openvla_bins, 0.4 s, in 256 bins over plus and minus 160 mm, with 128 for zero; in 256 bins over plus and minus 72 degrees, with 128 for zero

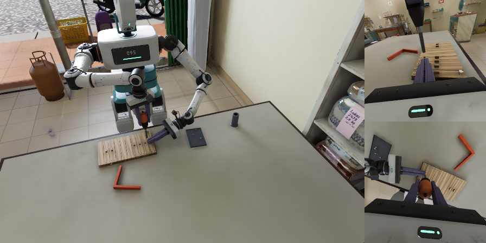R -195 -1 1197, 1 75 67, -85 36 -39, 38. L -182 110 1304, -84 50 -18, -48 -57 66, 2. Base. Camera 1761, -2 -75 -66

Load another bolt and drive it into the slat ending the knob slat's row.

129 138 137 128 128 128 55 128 128 128 128 128 128 0 128 128 128
